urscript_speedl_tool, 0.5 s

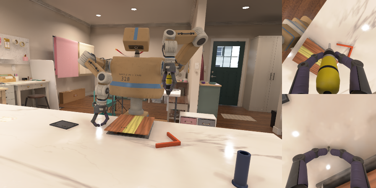R -243 376 1020, -7 99 8, 71 0 71, 6, tips 0 -12 130, 0 11 130. L 165 117 981, 3 100 4, 51 2 -86, 25, tips 0 21 145, 0 -20 146. Base. Camera 378, 1 16 99, 100 -4 0

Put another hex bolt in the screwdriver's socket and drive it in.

speedl(in_tool([-0.001, 0.000, 0.013, 0.00, 0.00, 0.00]), a=5) # right
rq_move(255) # right
set_thumb([0.000, 0.007, -0.004]) # right
set_index([0.000, -0.010, -0.004]) # right
speedl(in_tool([0.000, 0.000, 0.000, 0.00, 0.00, 0.00]), a=5) # left
rq_move(235) # left
set_thumb([0.000, 0.000, 0.000]) # left
set_index([0.000, 0.000, 0.000]) # left
set_base([0.000, 0.000, 0.000])
